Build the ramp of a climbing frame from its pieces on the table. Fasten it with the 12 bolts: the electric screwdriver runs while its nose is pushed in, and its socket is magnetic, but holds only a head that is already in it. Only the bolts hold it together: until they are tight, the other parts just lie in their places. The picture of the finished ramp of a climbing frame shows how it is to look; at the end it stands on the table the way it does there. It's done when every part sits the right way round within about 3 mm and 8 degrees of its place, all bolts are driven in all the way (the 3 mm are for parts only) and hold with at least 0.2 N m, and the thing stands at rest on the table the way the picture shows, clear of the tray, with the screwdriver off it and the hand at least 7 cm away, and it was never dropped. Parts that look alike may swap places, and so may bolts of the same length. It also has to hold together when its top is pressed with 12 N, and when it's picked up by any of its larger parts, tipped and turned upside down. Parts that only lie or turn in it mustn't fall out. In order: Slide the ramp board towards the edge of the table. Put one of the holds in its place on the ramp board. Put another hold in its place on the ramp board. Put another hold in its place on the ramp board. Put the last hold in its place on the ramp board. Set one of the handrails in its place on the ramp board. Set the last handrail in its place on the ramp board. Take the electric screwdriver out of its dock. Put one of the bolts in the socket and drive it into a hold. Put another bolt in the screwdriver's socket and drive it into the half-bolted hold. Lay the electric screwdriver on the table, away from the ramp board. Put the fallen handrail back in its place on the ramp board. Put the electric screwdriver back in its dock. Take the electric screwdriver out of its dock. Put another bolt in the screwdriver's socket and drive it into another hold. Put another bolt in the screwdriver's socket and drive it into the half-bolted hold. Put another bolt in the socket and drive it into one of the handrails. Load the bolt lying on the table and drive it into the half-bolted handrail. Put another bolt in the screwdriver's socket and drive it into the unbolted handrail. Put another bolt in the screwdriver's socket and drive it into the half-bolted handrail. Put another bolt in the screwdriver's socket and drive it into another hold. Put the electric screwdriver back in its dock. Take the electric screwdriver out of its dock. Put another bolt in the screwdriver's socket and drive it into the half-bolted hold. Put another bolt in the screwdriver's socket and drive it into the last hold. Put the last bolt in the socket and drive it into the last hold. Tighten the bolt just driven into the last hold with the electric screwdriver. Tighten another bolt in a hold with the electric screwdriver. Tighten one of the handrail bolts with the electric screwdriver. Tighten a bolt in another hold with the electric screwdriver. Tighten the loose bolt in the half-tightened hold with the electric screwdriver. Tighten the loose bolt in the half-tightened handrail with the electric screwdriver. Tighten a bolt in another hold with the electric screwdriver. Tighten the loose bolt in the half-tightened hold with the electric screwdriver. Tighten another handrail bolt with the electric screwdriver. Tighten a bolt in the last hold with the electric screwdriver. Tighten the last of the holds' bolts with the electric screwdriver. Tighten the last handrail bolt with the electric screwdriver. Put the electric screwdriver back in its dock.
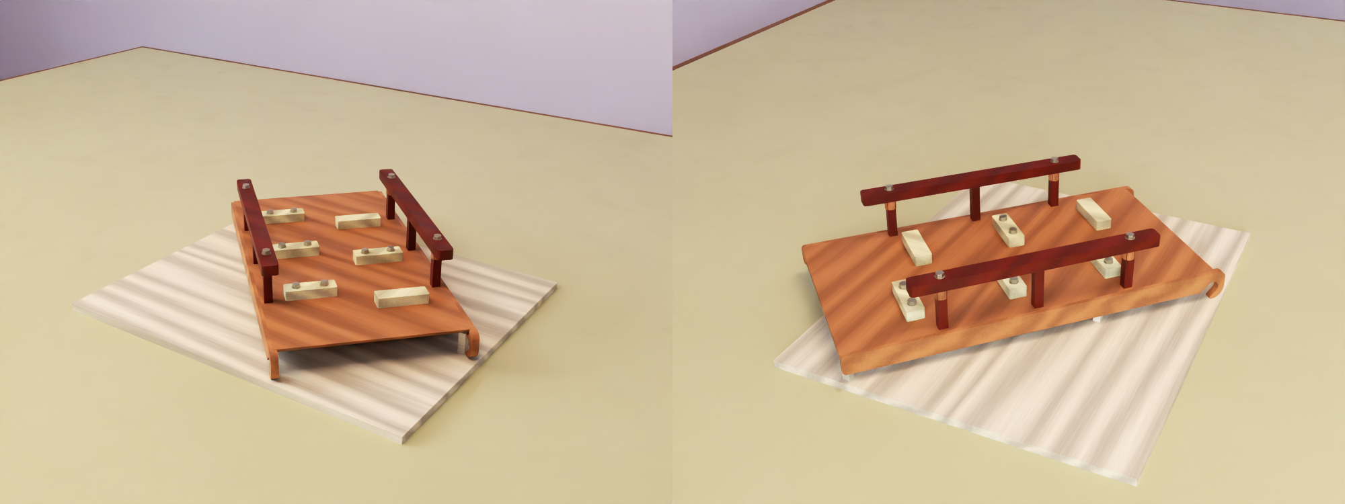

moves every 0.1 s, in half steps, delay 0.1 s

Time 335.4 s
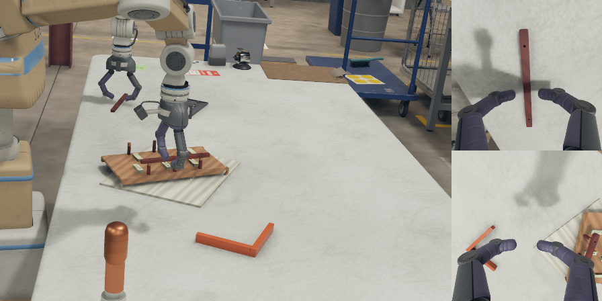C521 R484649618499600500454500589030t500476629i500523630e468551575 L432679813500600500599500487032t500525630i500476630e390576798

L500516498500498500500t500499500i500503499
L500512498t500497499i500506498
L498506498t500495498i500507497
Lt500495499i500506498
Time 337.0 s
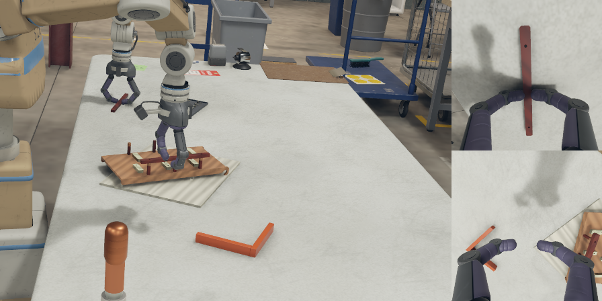C521 R484649618499600500454500589030t500476629i500523630e468551575 L432683813500600500599500489008t500514628i500489629e391579797

hold
Lt500496499
L498496498
L498492498
L498488498
L499484496i500507497
L499472496
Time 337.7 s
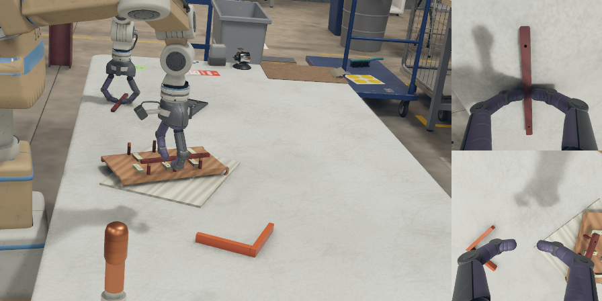C521 R484649618499600500454500589030t500476629i500523630e468551575 L432682813499600500599501489008t500514629i500489629e391578798

L497456496
L497436496
L497420496
L499414496i500507496
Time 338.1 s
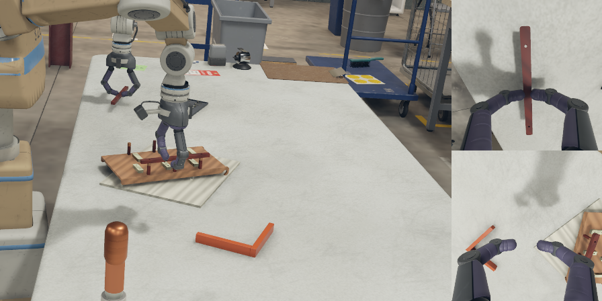C521 R484649618499600500454500589030t500476629i500523630e468551575 L432674813500600500599500489008t500514629i500489630e388574799

L500418498
L500438498
L498464498
L498482498
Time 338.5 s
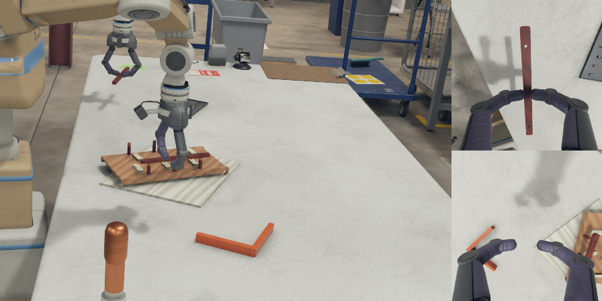C521 R484649618499600500454500589030t500476629i500523630e468551575 L432660813500600500599500489008t500514629i500490630e384567801

hold
hold
hold
hold
hold
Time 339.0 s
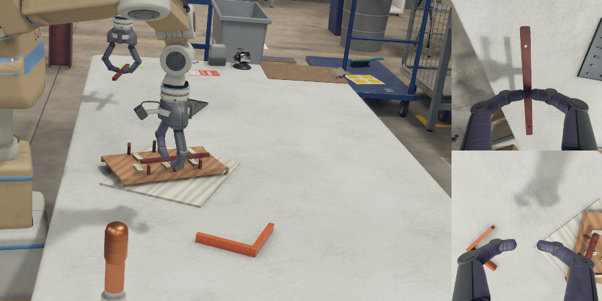C521 R484649618499600500454500589030t500476629i500523630e468551575 L432657813499600500599501489008t500514629i500490630e384566800

hold
hold
hold
Li500508496
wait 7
Lt500496499
hold
hold
hold
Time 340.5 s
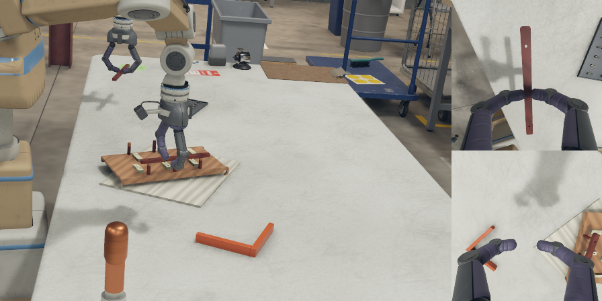C521 R484649618499600500454500589030t500476629i500523630e468551575 L432657813499600500599501489008t500514630i500490630e384566800

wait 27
L499496496
L499496494
L502496489500502500500
L509496470500506500500
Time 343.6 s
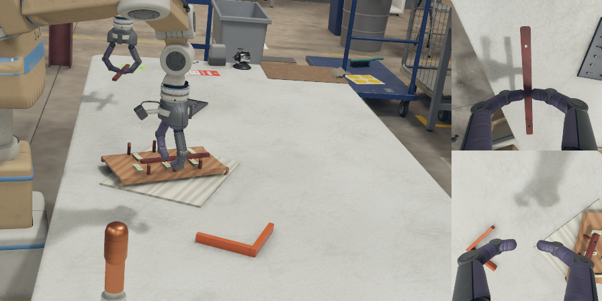C521 R484649618499600500454500589030t500476629i500523630e468551575 L432657813499600500599501489008t500514630i500490630e384566800

L517498448500512500500
L524498422500520500500e525492491
L530498403500524500500
L531496394500526500500
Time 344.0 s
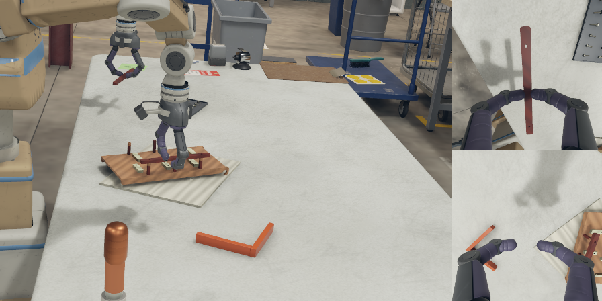C521 R484649618499600500454500589030t500476629i500523630e468551575 L436658803500600500598500480008t500514630i500490630e387565800

L534498388500526500500
L534500390500526500500
L532502390498528500500
L534500390498528498500
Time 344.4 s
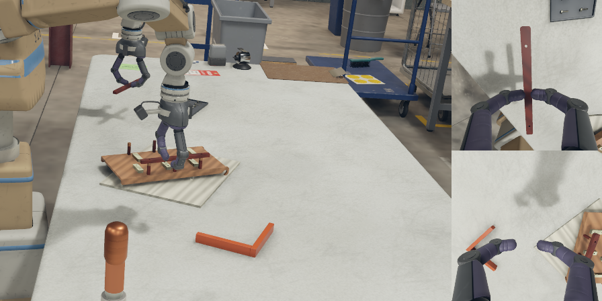C521 R484649618499600500454500589030t500476629i500523630e468551574 L443658782500600501593501463008t500514630i500490630e396565795

L534498390498526498500e570494452
L536496389498526500500
L538496389500528500500
L535502394500528500500
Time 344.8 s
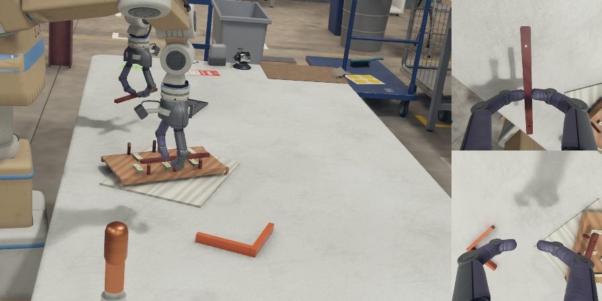C521 R484649618499600500454500589030t500476629i500523630e468550575 L451658756499600501583501444008t500514630i500490630e410563785

L536500391500528498500
L536500391498526498500
L535498394498526498500
L534498392500528500500
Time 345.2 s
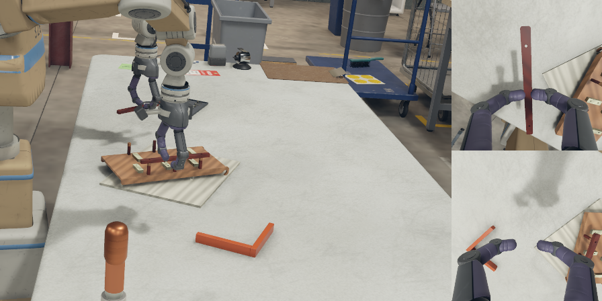C521 R484649618499600500454500589030t500476629i500523630e468550575 L459659734500600500570500429008t500514630i500490630e423565771

L533500394500528500500i500507496
L535500394500526498500
R498496500 L533502396500524498500
L530508411500522498500
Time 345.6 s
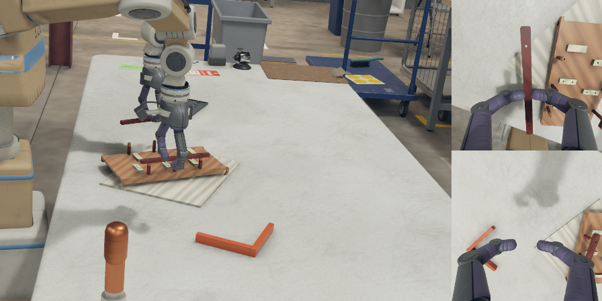C521 R484649618499600500454500589030t500476629i500523630e468550575 L466659712500600501555501416008t500514630i500490630e433566750

L522512433500516498500
L513516459500510498500
L505516481500506498500
L499512496
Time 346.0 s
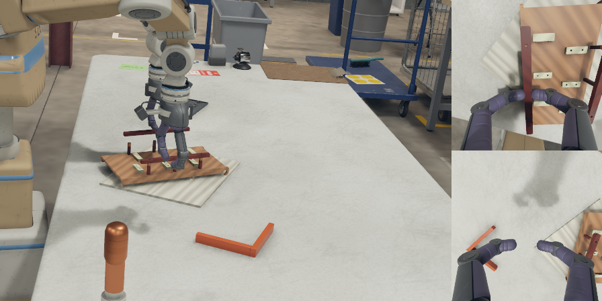C521 R484649618499600500454500589030t500476629i500523630e468550575 L471662699500600501546501411008t500514630i500490630e435569733

L498504500
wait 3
L496498503
hold
hold
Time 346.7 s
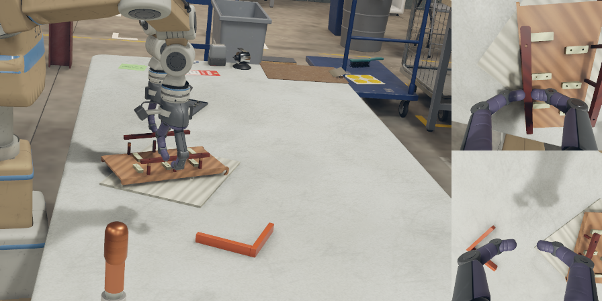C521 R484649618499600500454500589030t500476629i500523630e468550575 L471664699500600501545501411008t500514630i500490630e435570732

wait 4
Lt500495497
hold
hold
hold
Lt500496498
